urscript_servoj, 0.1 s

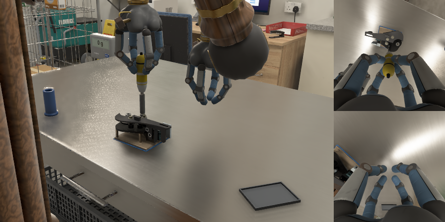R joints 52 30 -61 87 26 -101 121, 664 -345 108, -1 0 -100, -34 -94 0, 28, tips 0 -24 179, 23 0 179, 0 23 179, -24 0 179. L joints 6 48 -72 89 47 -101 13, 588 -150 215, 0 -3 -100, -53 85 -2, 23, tips 0 21 178, 22 -7 177, -6 -22 177, -20 5 177. Torso joints 512. Base. Camera -404 -375 488, 92 14 -37, 15 -99 1
servoj([0.9108, 0.5151, -1.0733, 1.5227, 0.4582, -1.7664, 2.1107]) # right
rq_move(219) # right
set_thumb([0.000, -0.024, 0.179]) # right
set_index([0.023, 0.000, 0.179]) # right
set_middle([0.000, 0.023, 0.179]) # right
set_ring([-0.024, 0.000, 0.179]) # right
servoj([0.1051, 0.8368, -1.2648, 1.5546, 0.8146, -1.7547, 0.2267]) # left
rq_move(224) # left
set_thumb([0.000, 0.021, 0.178]) # left
set_index([0.022, -0.007, 0.177]) # left
set_middle([-0.006, -0.022, 0.177]) # left
set_ring([-0.020, 0.005, 0.177]) # left
set_torso([0.512])
set_base([0.000, 0.000, 0.0000])

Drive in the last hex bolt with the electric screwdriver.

servoj([0.9096, 0.5163, -1.0726, 1.5219, 0.4592, -1.7671, 2.1112]) # right
set_index([0.024, 0.000, 0.179]) # right
set_ring([-0.024, 0.000, 0.178]) # right
servoj([0.1063, 0.8320, -1.2696, 1.5463, 0.8110, -1.7466, 0.2211]) # left
rq_move(244) # left
set_thumb([0.000, -0.001, 0.164]) # left
set_index([-0.011, 0.001, 0.156]) # left
set_middle([0.001, 0.008, 0.158]) # left
set_ring([0.010, -0.002, 0.158]) # left
